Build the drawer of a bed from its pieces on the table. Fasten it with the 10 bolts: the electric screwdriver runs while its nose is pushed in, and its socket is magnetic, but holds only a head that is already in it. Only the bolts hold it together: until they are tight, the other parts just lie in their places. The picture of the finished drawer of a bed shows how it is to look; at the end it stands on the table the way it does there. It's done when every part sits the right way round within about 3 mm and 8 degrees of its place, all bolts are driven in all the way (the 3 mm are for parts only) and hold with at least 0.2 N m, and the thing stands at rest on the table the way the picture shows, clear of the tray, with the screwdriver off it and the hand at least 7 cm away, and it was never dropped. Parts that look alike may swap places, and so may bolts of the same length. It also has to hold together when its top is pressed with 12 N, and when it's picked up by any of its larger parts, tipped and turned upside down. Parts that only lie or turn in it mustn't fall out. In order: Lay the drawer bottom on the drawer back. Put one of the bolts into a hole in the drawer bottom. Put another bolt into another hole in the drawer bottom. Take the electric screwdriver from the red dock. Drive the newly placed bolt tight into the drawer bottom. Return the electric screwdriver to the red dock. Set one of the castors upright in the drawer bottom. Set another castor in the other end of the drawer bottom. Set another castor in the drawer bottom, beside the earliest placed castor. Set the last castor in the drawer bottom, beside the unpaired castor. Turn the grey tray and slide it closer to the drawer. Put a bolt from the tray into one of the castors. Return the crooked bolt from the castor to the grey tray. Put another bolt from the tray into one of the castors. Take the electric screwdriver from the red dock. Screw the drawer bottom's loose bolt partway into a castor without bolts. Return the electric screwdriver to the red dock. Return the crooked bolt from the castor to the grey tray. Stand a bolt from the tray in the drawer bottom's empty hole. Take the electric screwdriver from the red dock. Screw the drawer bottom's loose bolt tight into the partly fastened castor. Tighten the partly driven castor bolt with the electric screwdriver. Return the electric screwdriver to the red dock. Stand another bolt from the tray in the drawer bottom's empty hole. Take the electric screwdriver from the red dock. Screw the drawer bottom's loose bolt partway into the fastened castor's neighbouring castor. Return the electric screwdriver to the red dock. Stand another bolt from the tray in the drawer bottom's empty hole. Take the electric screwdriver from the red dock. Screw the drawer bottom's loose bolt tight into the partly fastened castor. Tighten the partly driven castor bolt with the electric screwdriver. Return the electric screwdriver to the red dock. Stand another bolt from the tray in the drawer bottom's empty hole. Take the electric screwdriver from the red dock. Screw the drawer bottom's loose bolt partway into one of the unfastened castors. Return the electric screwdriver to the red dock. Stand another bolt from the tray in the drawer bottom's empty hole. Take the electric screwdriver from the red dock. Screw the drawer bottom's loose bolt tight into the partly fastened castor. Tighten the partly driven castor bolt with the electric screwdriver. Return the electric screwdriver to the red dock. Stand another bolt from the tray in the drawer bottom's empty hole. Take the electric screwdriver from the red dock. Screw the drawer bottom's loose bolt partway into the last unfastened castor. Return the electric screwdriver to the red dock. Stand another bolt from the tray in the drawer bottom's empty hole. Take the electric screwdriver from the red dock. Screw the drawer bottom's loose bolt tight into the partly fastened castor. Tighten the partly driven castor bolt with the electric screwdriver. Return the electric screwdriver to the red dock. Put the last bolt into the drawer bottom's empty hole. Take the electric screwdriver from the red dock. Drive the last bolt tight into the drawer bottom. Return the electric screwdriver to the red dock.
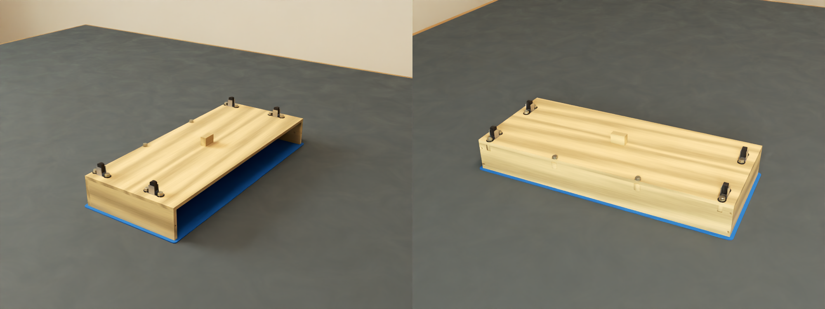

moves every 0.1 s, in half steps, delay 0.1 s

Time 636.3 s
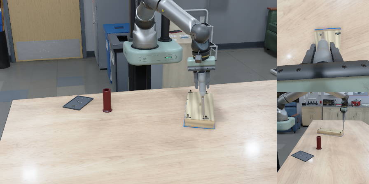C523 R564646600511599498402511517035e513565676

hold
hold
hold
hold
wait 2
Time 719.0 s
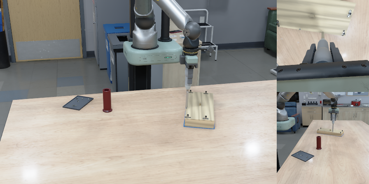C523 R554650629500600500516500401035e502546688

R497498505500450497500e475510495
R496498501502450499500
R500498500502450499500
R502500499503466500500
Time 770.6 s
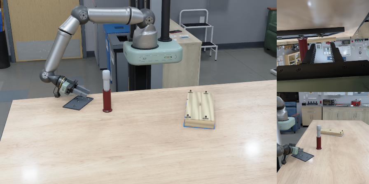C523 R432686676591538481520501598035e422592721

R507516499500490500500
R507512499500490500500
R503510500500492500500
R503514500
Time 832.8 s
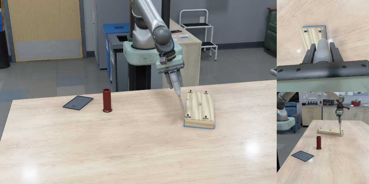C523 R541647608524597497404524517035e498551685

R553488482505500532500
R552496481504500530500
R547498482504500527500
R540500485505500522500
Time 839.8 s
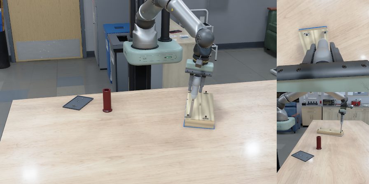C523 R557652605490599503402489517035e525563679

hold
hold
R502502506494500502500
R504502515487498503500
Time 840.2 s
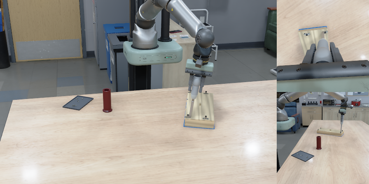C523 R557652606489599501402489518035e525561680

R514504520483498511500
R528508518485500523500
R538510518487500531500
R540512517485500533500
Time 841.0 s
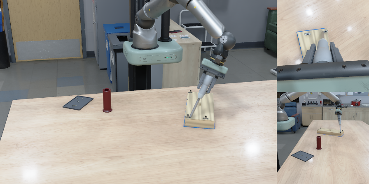C523 R568654612461590483409465521035e544559687

R496484498504500489500
R491480495505498488500
R486482493507500486500
R482480491507500484500
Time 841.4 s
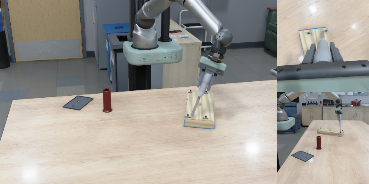C523 R566651611468594486406471519035e540557687

R480478491509500482500
R481480492507500484500
R485484494507500486500
R489486496504500489500
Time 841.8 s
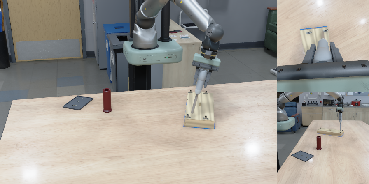C523 R562647609482598492403483518035e530554685

R493490498
R497494500500500497500
hold
hold
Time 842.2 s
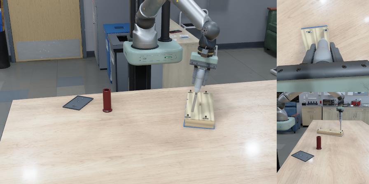C523 R561646609485599493403486518035e527553685

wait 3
R497496503
R488482505
R475468510
R451464519502502499500
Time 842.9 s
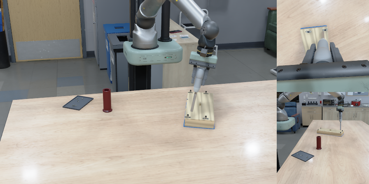C523 R559643610485599493403486518035e525550687

R429468524503504497500
R414474527502504496500
R409478531502504496500
R407480532502506496500
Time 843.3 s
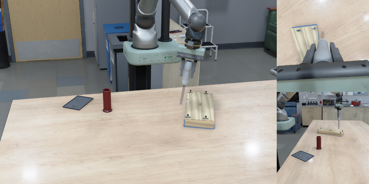C523 R546638614487599494403488520035e517542692

R409482531502506496500e443466531
R406484531503504495500
R405484532503504495500
R406484536502506496500
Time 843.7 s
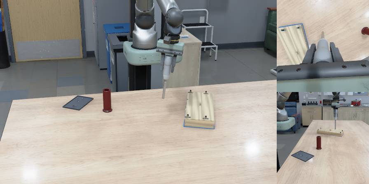C523 R522634622491600496403492523035e502532701

R407484538502506496500
R407484538502504496500
R407486535502504496500
R407486532502506496500
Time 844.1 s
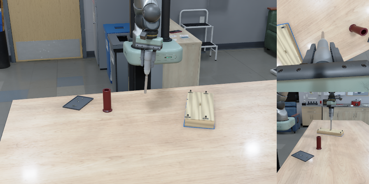C523 R502631630494600498404495527035e494527710

R406486531502506496500
R407486532502504496500
R410488535503504495500
R411490537502506496500
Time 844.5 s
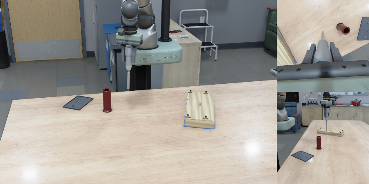C523 R483628636497600499405498530035e488525715

R414492534502506496500
R426496530e467500517
R440504521
R460512515
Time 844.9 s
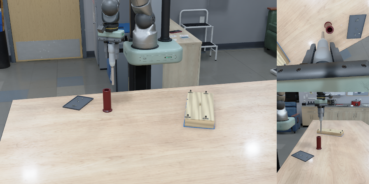C523 R463627644500600501406500533035e480524721

R479516507
R491510502
hold
R500498500
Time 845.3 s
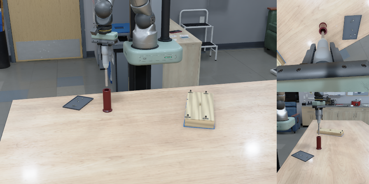C523 R459630645500600501406500533035e478525720

hold
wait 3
R500506500
R500524500
R501542502
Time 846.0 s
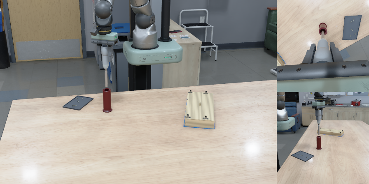C523 R459632645500600501406500533035e478525719

R501556502
R498560501
R500560500
R502554499
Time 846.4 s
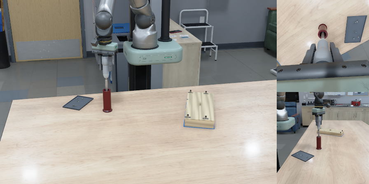C523 R459645645500600501406500533035e475530713

R500548500
R498540501
R500534500
R503530500
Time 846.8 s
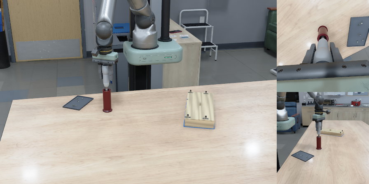C523 R459655645500600501406500533035e473534709

R500524500
R498518501
R498512501
R500508500
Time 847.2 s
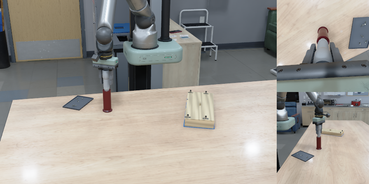C523 R459660645500600501406500533035e472536707

hold
hold
hold
hold
R499500498499500498525
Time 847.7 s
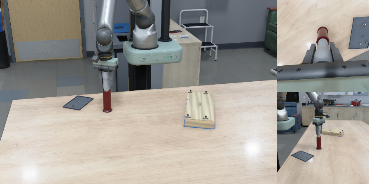C523 R459660645500600501406500533035e472536706

hold
hold
hold
hold
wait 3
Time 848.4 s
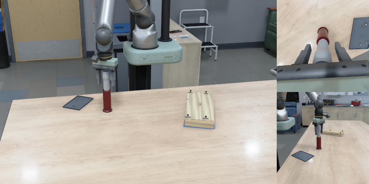C523 R459660645501600500406500533060e472537707

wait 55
R500498500
R501480502
R501456502
R502432499
R502418499
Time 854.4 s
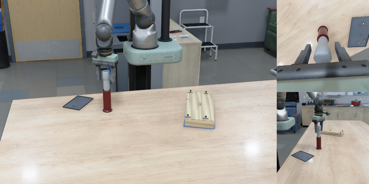C523 R459652645501600500406500533060e474532711

R498408501503504500500
R493406504506510498500e512472537
R488416507509520495500
R483432511513528494476
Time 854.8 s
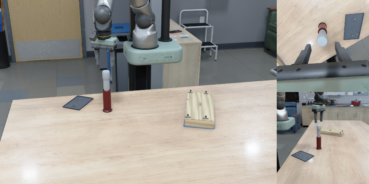C523 R457632646502600504409500541060e477526718

R482444512515530493500
R477454513514532491500
R470464517512532490500
R467470520514532489500
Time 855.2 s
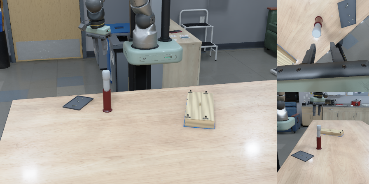C523 R453622649509599512420500559036e477526719

R465476521514532489500
R465482524511532488500
R462488526510532487500
R460492527510532487500
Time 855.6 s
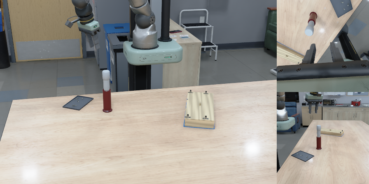C523 R446617654521596517437500577036e472528719

R459496529510530487500
R457500530509530485500
R457506530507532484500
R459510529506532485500
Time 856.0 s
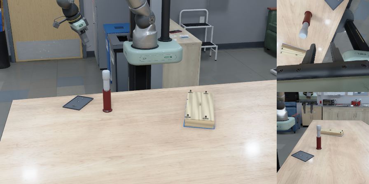C523 R435616661538591516460500592036e464532719

R462516526506532485500
R466522525506532485500
R467530522503532485500
R470536520502532483500e457526514
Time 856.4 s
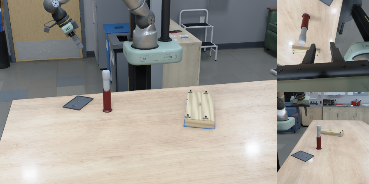C523 R428621666551585508484500599036e456536721

R474542516502532483500
R479544512500532484500
R485546510499532486500
R486548509499532486500
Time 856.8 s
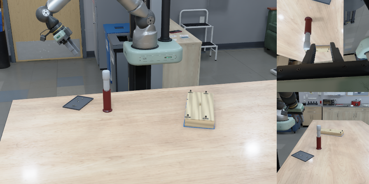C523 R423630669562578494508500600036e447542723

R491552508497532484500
R493550504496532485500
R494550502494532484500
R496550501494530484500
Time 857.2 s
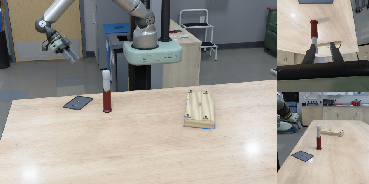C523 R421642670567570477532500595036e440547726

R496552501493532485500
R497552500491532486500
R498550501491532486500
R500550500491532486500
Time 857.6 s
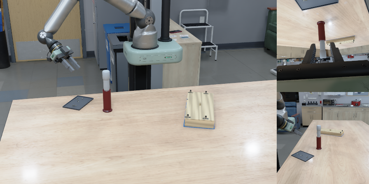C523 R421652670568561459551500586036e435552729

R498550501491532489500e468528534
R496550501490532490500
R496548501488532489500
R499548498488532489500
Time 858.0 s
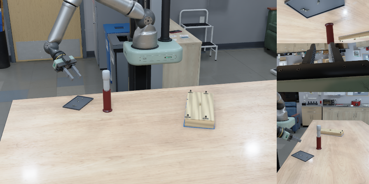C523 R420664670559550437573500568036e427560738

R500552500487532490500
R500556500488530492500
R500562500489526493500
R499564498491520495500
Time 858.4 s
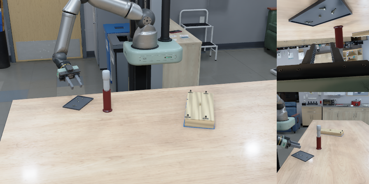C523 R420677670546540421586500550036e420572745

R497554500
R498538501500504500500
R500522500500502500500
hold
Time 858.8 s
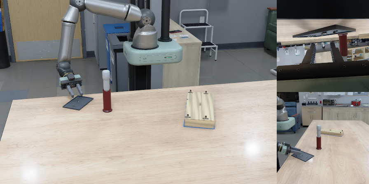C523 R419685670542538418589500546036e416580746

hold
hold
hold
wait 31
R502504499500500500476
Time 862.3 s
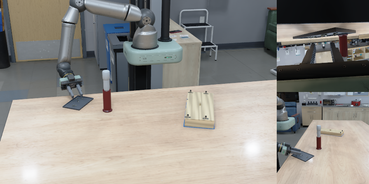C523 R419686669542538418589500546036e416580746

R502514493
R502522490
R502522493
R502516499
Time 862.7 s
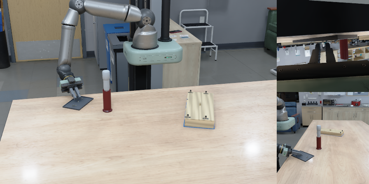C523 R420689668543538418589500546012e416583745

R501512502
R498508501
hold
hold
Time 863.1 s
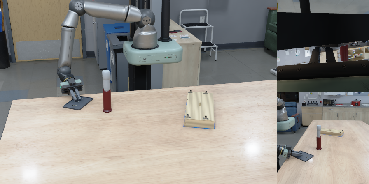C523 R420691668543537418589500546012e415585745

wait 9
R501502502
R500502503
hold
R498504501
hold
hold
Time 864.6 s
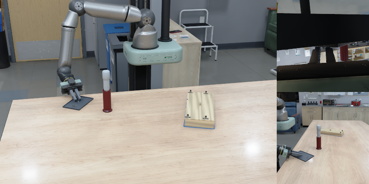C523 R420691668543537417589500546012e415586745

hold
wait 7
R501504502501500502488
hold
hold
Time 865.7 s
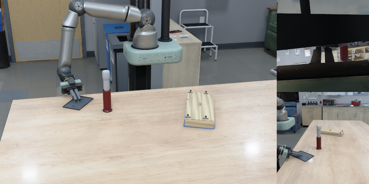C523 R420691668542537417589501546006e415586745

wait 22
R500498500
R500478503
R498450501503500500500
R497428500504496502500
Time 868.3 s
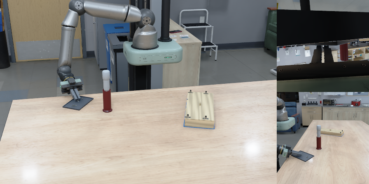C523 R420687669542538418589501546006e417580746

R500414497507494502500
R502404499511490504500
R506400498515488509500
R512404495516486510500
